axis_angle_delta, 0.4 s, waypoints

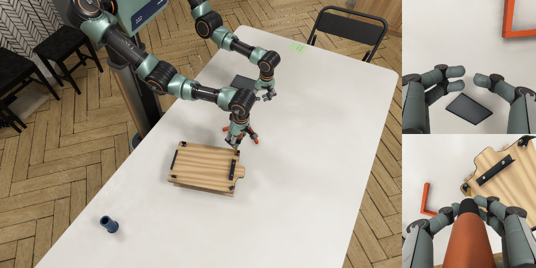R 624 -184 195, -1 1 -100, -28 -96 -1, 18, tips 0 -20 145, 12 15 146, -12 16 146. L 595 136 102, 0 0 -100, -75 -67 0, 11, tips 0 15 130, 12 -13 131, -12 -13 131. Base. Camera 835 -714 1088, -33 45 -83, 85 52 -5

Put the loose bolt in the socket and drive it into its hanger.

right position: 0.0 0.1 0.2; rotation: 0.91 -0.42 -0.03 0.2; gripper: 0.4; thumb: 0.0 3.1 -1.6; index: 0.0 -2.6 -1.4; middle: 0.0 -2.6 -1.4
left position: -0.1 0.0 0.0; gripper: 1.0; thumb: 0.0 -0.1 0.0; index: 0.0 0.0 0.0; middle: 0.0 0.1 0.0
base: 0.0 0.0 0.0
